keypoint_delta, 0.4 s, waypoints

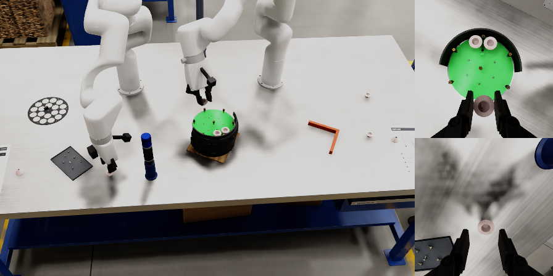R -349 1268 974, 1 100 0, 62 0 -79, 44. L 7 1133 1196, 23 90 -36, -84 0 -54, 31. Camera 1337, 1 75 66, 100 -2 0

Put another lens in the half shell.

R500500500500501500500501500 L493521502517497504490497488
